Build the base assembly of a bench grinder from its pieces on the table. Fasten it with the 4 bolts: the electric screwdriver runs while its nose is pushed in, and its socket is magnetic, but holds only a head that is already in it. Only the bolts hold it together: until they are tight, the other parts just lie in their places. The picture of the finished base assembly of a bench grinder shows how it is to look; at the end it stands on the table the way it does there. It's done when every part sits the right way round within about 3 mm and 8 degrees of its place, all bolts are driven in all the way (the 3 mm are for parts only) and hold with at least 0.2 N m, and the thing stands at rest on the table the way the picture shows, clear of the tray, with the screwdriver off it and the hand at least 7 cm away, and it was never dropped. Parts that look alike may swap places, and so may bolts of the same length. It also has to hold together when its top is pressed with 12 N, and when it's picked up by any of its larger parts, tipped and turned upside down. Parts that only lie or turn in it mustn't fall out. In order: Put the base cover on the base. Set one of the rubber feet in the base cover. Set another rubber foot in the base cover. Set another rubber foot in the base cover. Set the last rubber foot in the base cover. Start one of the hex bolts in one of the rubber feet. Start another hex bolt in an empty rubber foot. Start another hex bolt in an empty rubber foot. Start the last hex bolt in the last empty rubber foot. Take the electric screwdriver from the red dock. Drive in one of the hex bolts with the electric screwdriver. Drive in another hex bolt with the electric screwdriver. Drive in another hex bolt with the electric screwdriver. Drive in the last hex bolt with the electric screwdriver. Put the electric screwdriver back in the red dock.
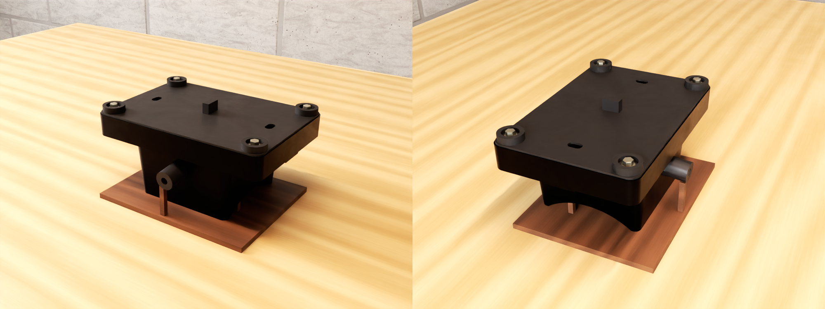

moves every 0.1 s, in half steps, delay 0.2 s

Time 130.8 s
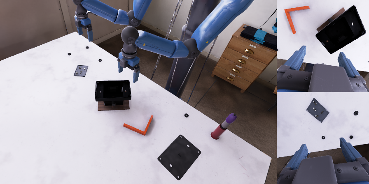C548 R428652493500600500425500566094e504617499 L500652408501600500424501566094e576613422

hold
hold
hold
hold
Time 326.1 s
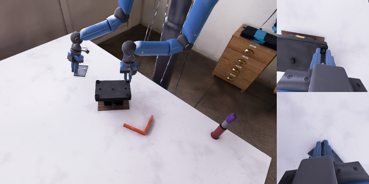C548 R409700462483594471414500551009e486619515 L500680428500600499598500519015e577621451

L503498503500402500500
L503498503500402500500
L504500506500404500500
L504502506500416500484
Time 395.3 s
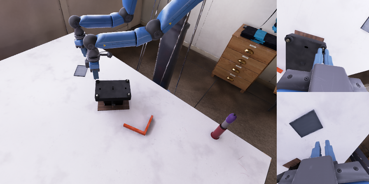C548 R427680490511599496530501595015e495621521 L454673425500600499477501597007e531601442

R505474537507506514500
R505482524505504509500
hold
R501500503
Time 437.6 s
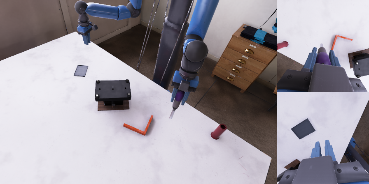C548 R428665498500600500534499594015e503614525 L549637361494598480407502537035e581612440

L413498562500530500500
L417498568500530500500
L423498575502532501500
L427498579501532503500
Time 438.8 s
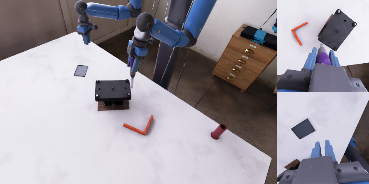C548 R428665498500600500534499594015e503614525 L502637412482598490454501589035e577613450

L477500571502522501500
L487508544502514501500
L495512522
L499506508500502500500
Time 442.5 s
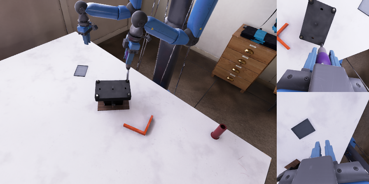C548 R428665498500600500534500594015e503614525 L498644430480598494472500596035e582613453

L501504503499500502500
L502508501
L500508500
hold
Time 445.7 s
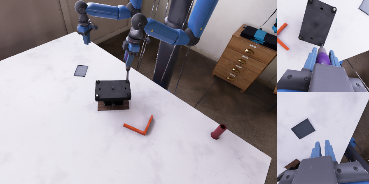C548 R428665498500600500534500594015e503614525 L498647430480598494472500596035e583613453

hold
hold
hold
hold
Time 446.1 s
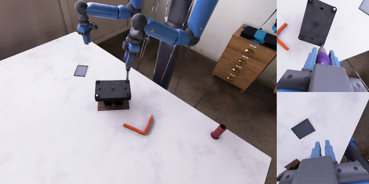C548 R428665498500600500534500594015e503614525 L498647430480598494472500596035e583614453

hold
hold
L500508500
hold
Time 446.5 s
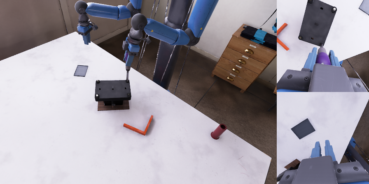C548 R428665498500600500534500594015e503614525 L498647430480598494472500596035e583614453

hold
hold
hold
L500508500
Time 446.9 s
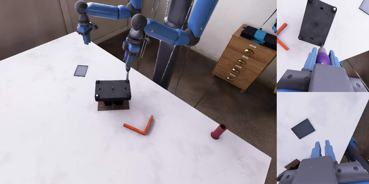C548 R428665498500600500534500594015e503614525 L498647430480598494472500596035e583614453

hold
hold
hold
hold
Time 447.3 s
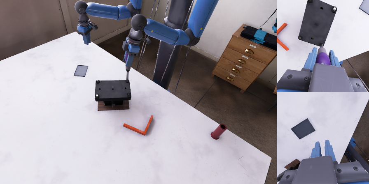C548 R428665498500600500534500594015e503614525 L498647430480598494472500596035e583614453

L500508500
hold
hold
hold
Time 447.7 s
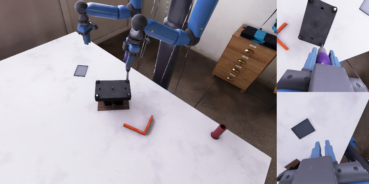C548 R428665498500600500534500594015e503614525 L498648430480598494472500596035e583614453

hold
hold
hold
hold
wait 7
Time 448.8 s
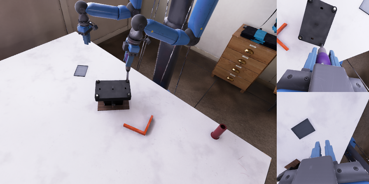C548 R428665498500600500534500594015e503614525 L498648430480598494472500596035e583614453

L500506500
hold
hold
hold
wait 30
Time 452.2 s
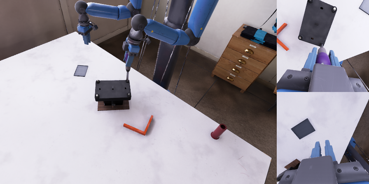C548 R428665498500600500534500594015e503614525 L498648430480598494472500596035e583614453

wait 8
L500498500
L500488500
L486474498
L465456495
L441464491499502502500
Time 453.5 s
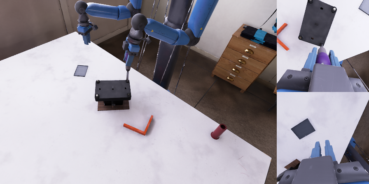C548 R428665498500600500534500594015e503614525 L497645430481598494472500596035e581613453

L424490488500504500500
L411500489
L405494488499502502500
L407488487499504502500
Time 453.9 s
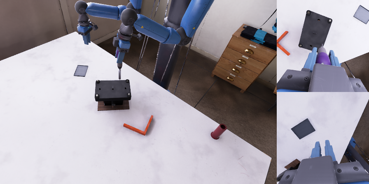C548 R428665498500600500534500594015e503614525 L481641427480598495474500597035e565611449

L411484489
L416482491502502501500
L425480495500504500500
L446488498
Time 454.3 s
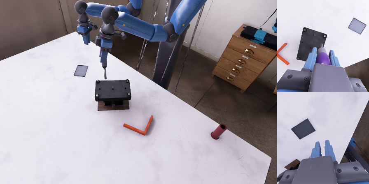C548 R428665498500600500534500594015e503614525 L461639425480598495476500597035e547604445

L471500500
L488504501
L497500501
hold
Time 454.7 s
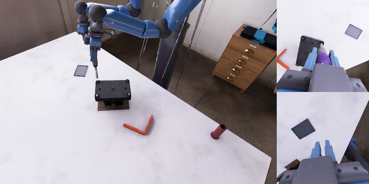C548 R428665498500600500534500594015e503614525 L453639424480598495478500597035e540600444

hold
hold
hold
hold
hold
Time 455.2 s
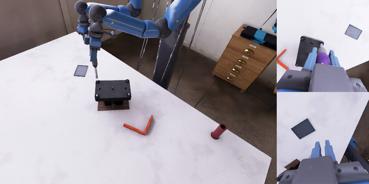C548 R428665498500600500534500594015e503614525 L453639424480598495478500597035e541600444

hold
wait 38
L502500501
L504504502
L504510502
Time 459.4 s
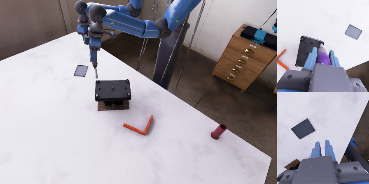C548 R428665498500600500534500594015e503614525 L453639424480598495478500597035e541600444

L505514502
L506514501499500502500
L504512500
L500508500
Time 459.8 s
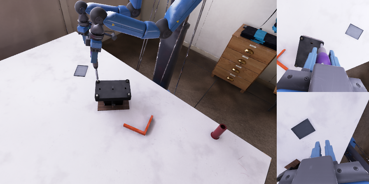C548 R428665498500600500534500594015e503614525 L454642425479598495478500597035e542601444

hold
hold
hold
hold
hold
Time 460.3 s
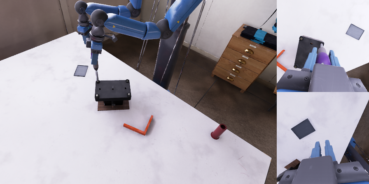C548 R428665498500600500534500594015e503614525 L454643425479598495478500597035e543601445

L502500501
L501504503
L501506503
L500504500
L500506500
hold
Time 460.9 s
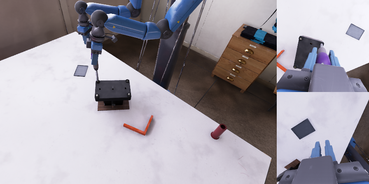C548 R428665498500600500534500594015e503614525 L454644425479598495478500597035e543601445

L500508500
hold
L500508500
hold
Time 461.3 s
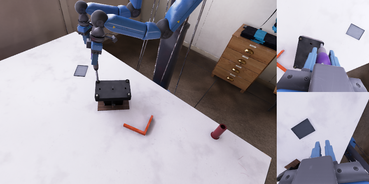C548 R428665498500600500534500594015e503614525 L454645425479598495478501597035e542601445

L501508498
hold
hold
L500504500
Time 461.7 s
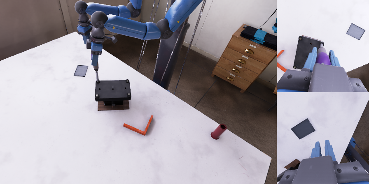C548 R428665498500600500534500594015e503614525 L454646425480598495478500597035e543601445

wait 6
L498506499
hold
hold
L498506499
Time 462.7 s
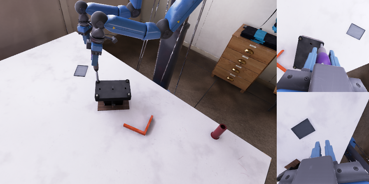C548 R428665498500600500534500594015e503614525 L454646425480598495478500597035e542601445

hold
L500508500
hold
hold
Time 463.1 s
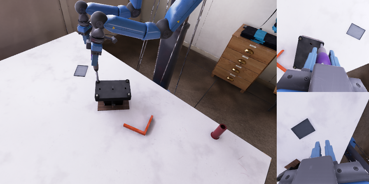C548 R428665498500600500534500594015e503614525 L454646425480598495478501597035e542601445

L500508500
hold
L501508498
hold
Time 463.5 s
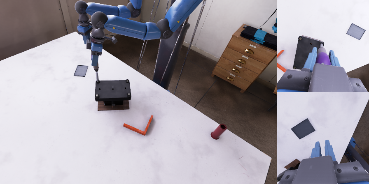C548 R428665498500600500534500594015e503614525 L454646425479598495478501597035e543601445

L500508500
hold
hold
hold
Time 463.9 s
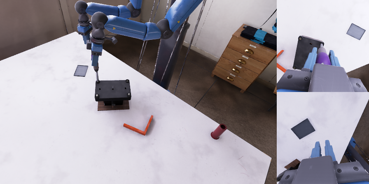C548 R428665498500600500534500594015e503614525 L454646425479598495478501597035e543601445

hold
L500508500
hold
L500508500
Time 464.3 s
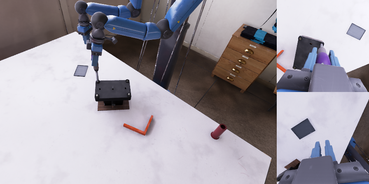C548 R428665498500600500534500594015e503614525 L454647425479598495478501597035e543601445

hold
hold
L501508498
hold
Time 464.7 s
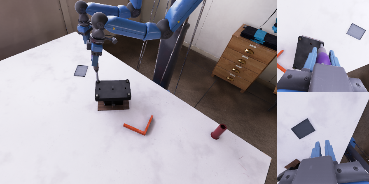C548 R428665498500600500534500594015e503614525 L454647425479598495478501597035e543601445

hold
L500508500
hold
hold
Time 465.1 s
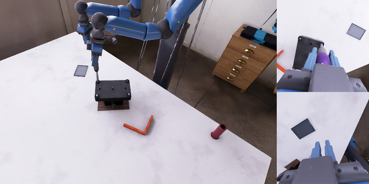C548 R428665498500600500534500594015e503614525 L454647425479598495478500597035e543601445

L501508498
hold
L500508500
hold
